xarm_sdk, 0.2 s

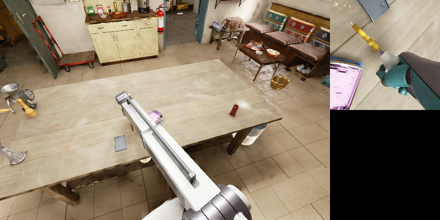R 795 165 90, 34 -65 -68, 13 75 -65, 0, tips 36 65 102, 19 31 76, 6 29 74, -8 25 72, -20 28 72. Base. Camera 31 150 904, 65 -19 -73, -27 -96 0
arm.set_servo_cartesian([795.1, 164.8, 90.3, -136.4, 20.0, -172.2])
arm.set_gripper_position(0)
arm.move_thumb(36.4, 65.4, 101.7)
arm.move_index(19.1, 31.4, 75.6)
arm.move_middle(5.6, 28.8, 73.9)
arm.move_ring(-8.4, 24.8, 72.4)
arm.move_little(-20.5, 27.9, 72.2)
base.move(0.0, 0.0, 0.0)

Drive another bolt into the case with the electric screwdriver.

arm.set_servo_cartesian([802.5, 130.1, 110.0, -131.3, 23.9, -177.7])
arm.move_thumb(34.2, 75.1, 95.9)
arm.move_index(19.9, 30.5, 51.7)
arm.move_middle(5.8, 29.8, 62.0)
arm.move_ring(-7.4, 26.8, 53.4)
arm.move_little(-17.9, 27.2, 46.4)
